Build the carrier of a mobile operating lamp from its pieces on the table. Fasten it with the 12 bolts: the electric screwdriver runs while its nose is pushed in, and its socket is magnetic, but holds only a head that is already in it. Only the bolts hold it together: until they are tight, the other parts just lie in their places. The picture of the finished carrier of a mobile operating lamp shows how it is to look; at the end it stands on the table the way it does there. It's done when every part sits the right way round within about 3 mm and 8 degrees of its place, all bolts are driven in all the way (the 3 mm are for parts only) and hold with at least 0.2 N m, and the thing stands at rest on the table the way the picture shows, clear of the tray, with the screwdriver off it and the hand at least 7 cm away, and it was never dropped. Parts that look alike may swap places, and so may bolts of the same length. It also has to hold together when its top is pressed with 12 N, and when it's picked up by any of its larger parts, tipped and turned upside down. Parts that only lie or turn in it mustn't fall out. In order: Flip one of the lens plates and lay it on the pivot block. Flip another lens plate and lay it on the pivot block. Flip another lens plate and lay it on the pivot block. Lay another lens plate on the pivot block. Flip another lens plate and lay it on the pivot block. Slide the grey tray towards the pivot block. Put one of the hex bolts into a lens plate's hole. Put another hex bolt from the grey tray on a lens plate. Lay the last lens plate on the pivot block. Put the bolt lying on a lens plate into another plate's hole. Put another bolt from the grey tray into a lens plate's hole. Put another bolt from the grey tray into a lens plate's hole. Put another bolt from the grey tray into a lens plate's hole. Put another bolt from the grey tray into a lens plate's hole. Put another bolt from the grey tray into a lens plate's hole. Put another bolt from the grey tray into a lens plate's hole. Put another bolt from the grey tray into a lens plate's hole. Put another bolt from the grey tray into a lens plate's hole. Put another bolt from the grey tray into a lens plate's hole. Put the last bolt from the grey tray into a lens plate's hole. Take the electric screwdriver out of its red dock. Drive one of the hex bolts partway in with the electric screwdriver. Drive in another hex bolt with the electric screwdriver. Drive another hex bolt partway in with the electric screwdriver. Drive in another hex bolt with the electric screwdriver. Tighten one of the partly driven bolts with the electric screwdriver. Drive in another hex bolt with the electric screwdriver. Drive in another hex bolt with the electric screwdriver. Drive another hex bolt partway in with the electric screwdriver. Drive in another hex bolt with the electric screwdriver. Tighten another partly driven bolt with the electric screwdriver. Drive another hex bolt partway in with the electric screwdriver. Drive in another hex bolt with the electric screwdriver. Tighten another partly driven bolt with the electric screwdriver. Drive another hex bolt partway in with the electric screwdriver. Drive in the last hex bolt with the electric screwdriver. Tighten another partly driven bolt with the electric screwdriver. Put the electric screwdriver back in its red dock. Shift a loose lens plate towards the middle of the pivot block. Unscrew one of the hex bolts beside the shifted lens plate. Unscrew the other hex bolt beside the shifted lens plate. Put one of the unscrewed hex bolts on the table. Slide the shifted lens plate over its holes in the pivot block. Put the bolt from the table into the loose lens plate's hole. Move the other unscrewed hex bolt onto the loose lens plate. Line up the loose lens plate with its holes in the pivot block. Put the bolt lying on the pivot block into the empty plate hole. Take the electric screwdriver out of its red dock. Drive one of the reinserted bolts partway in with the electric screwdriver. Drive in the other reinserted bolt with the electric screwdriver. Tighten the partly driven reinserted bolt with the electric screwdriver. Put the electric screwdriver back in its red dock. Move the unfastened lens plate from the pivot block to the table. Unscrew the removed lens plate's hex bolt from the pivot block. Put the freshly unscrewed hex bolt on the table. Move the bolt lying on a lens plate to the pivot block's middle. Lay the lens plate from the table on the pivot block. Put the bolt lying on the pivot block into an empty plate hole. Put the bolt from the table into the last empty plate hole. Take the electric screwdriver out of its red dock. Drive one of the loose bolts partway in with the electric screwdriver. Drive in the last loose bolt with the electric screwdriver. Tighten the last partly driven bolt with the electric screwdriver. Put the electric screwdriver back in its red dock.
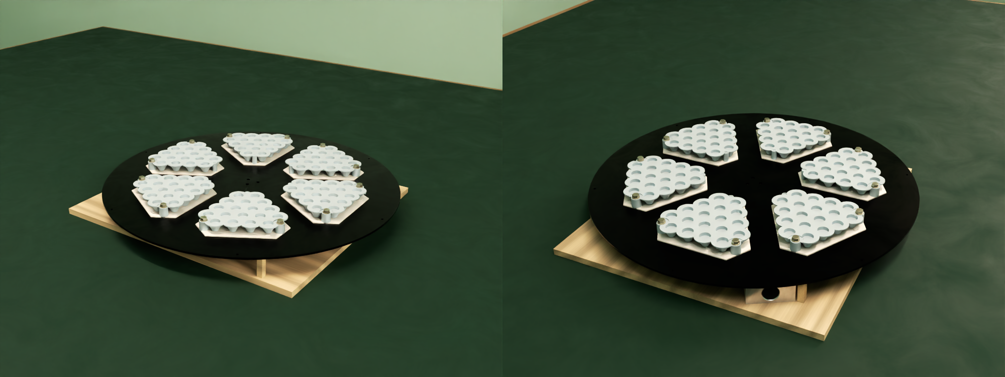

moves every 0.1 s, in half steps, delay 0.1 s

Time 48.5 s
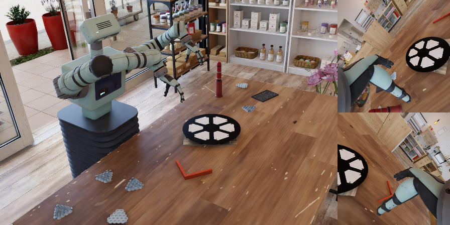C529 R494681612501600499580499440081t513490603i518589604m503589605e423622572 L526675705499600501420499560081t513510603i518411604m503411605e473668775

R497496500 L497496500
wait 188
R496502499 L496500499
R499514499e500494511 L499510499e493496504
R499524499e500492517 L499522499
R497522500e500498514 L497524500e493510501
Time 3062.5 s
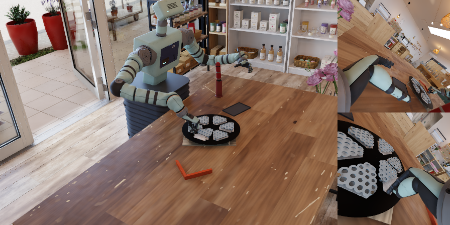C529 R516741630502600500594498466000t509546599i517528598m506538553e424682650 L608717768439503421421490561081t513510603i518412605m504410606e552729853

Rt507514492i502490493
Rt507514492i502489492
Rt507515492
Rt507514492i503489491
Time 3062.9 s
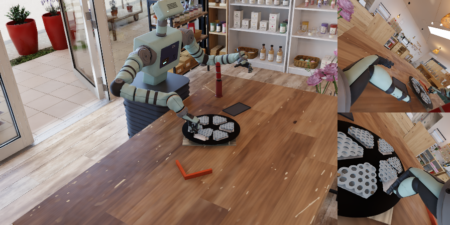C529 R516741630502600500594498466000t509548597i517527598m506538554e424682650 L607717768439503421421490561081t513510603i518412605m504410606e552729853

Rt507514492i503488491
Rt507514491i503488490
Rt507514491m500499500
Rt506514491m500499499
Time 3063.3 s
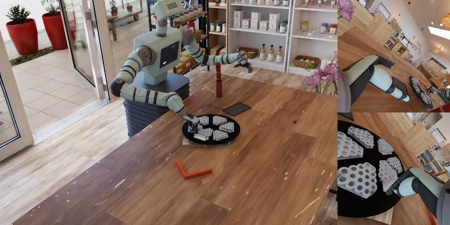C529 R516741630502600500594498466000t510551596i518522594m505539554e424682650 L607717768439503421421490561081t513510603i518412605m504410606e552729853

Rt506514491
Ri501495496
hold
hold
hold
hold
hold
Rm500499500
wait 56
R499494501
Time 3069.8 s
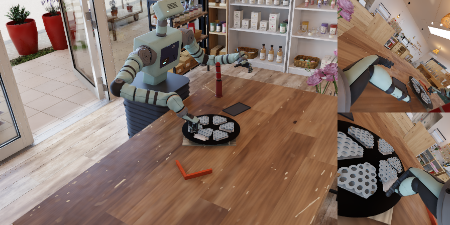C529 R516741630502600500594498466000t511553595i519519592m505540554e424682650 L607717768439503421421490561081t513510603i518412605m504410606e552729853

R499492501
R499488501
R499486501500504500500t506511493m500499500
R500488500500508500500t504502499i499505503
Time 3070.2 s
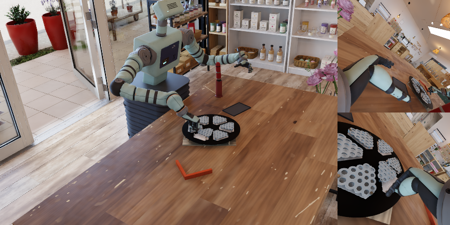C529 R516739630502600500593498464000t511553595i519519592m505541554e424681650 L607717768439503421421490561081t513510603i518412605m504410606e552729853

R501490499499512499500t500483506i495527512m500498504
R500490500500516500500t497467509i494540514m500497506
R497490500500518500500t501464509i494543513
R497492500500516500500t503471505m500499504
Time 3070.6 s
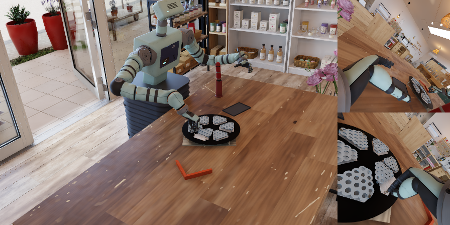C529 R517738629503600500589497454001t508530602i514549604m505538559e424681650 L607717768439503421421490561081t513510603i518412605m504410606e552729853

R499492501500516500500t504483502i499517501
R501490501500518500500t503493500
R501490501500516500500m500500501
R500492500499512501500t501499500m500499502
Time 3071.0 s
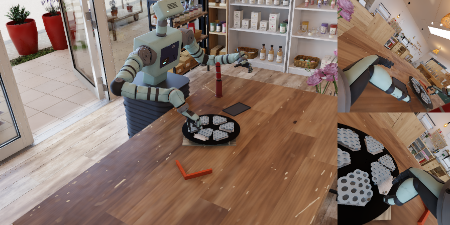C529 R517737629502600500582498443025t513514604i513566605m505538561e424681649 L607717768439503421421490561081t513510603i518412605m504410606e552729853

R499492501499510501500
hold
hold
hold
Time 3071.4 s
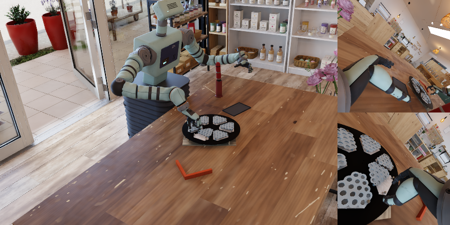C529 R517736629502600499580498440026t513513604i513566605m505537562e425681649 L607717768439503421421490561081t513510603i518412605m504410606e552729853

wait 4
Rt500496501i501505501m500500506
Rt500489501i503512501m499507523
Rt500481500i504519500m499529539
Rt500481498i505518498m500549535
Rt500486498i505512498m501540521
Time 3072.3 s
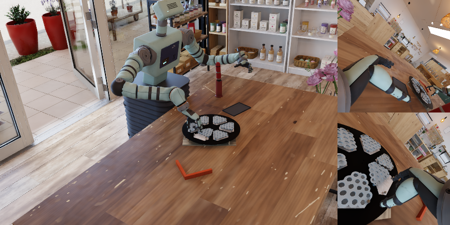C529 R517736629502600499580498440063t513496605i517584606m504560601e425681649 L607717768439503421421490561081t513510603i518412605m504410606e552729853

Rm501527504
Rm501513499
Rm501508499
hold
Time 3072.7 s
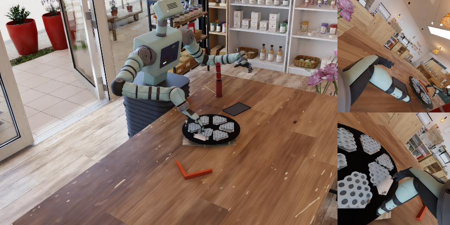C529 R517736629502600499580498440081t513490603i520589604m505588605e425681649 L607717768439503421421490561081t513510603i518412605m504410606e552729853

Rt500509501i500493501m500493500
Rt500514501i500487501m500487500
Rt500515501i500486501m500487500
Rt500513500i500488500m500488500
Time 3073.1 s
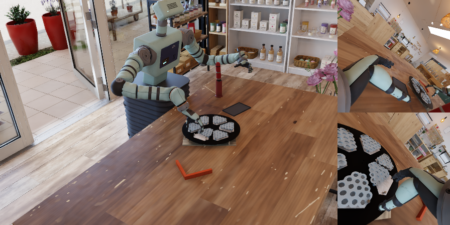C529 R517736629502600499580498440064t513502604i520577605m506578605e425681649 L607717768439503421421490561081t513510603i518412605m504410606e552729853

Rt500513500i500489500m500488500
Rt500513500i500489500m500488500
Rt500513500i500488500m500488500
Rt500511500i500488500m500488500
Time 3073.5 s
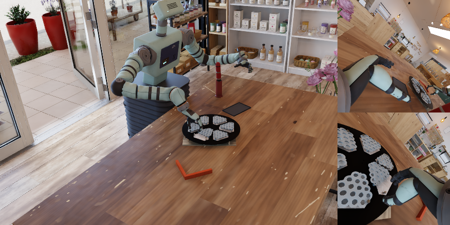C529 R517736629502600499580498440035t513516605i520564606m506564605e425681649 L607717768439503421421490561081t513510603i518412605m504410606e552729853

Rt500510500i500488500m500488500
Rt500505500i500494500m500495500
Rt500504500i500495500m500495500
Rt500500499m500499500
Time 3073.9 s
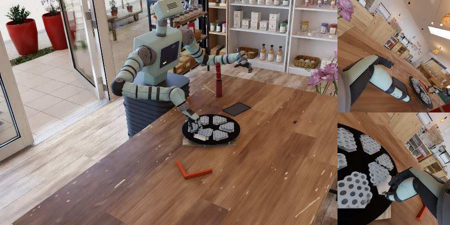C529 R517736629502600499580498440017t513525605i520554606m506554605e425681649 L607717768439503421421490561081t513510603i518412605m504410606e552729853

Rt501511497i499492498m500494498
Rt502522492i498488496m499489496
R499498501t503524490i498487495m499487495
R499500501t499494502i501505501m500503501
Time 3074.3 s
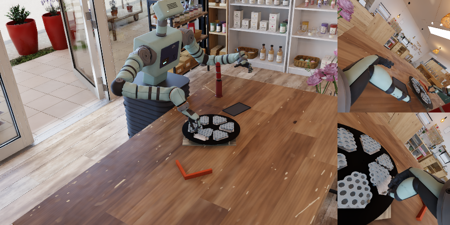C529 R517736629502600499580498440000t513539600i519545603m505545602e425681649 L607717768439503421421490561081t513510603i518412605m504410606e552729853

Rm501507503
R497500500
R497500500
R499500501
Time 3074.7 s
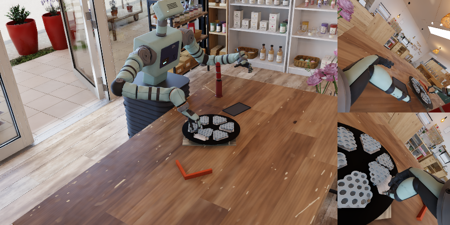C529 R517737629502600499580498440010t512528604i520551605m506551605e425681649 L607717768439503421421490561081t513510603i518412605m504410606e552729853

hold
R497500503
R500500503
R500500503
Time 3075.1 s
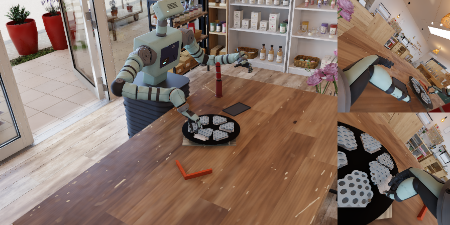C529 R517737629502600499580498440011t512528604i520551605m506551605e425682649 L607717768439503421421490561081t513510603i518412605m504410606e552729853

R499500501
hold
R500498500
R499500501
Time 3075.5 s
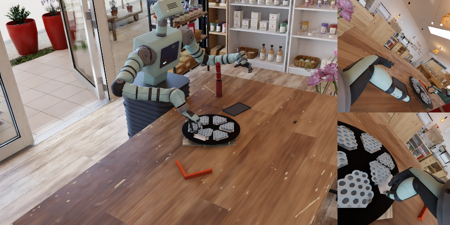C529 R517738629502600499580498440011t512528604i520551605m506552605e425682649 L607717768439503421421490561081t513510603i518412605m504410606e552729853

R499500501
hold
R499498501
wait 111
Rt500498500i500501500m500501500
R499498501i500502500m500502500
R496500501
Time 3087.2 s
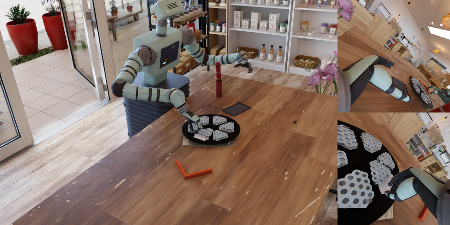C529 R517739629502600499580498440012t512527604i520552605m506552605e425683649 L607717768439503421421490561081t513510603i518412605m504410606e552729853

R496504501
R496508501
R496510501
R497508500
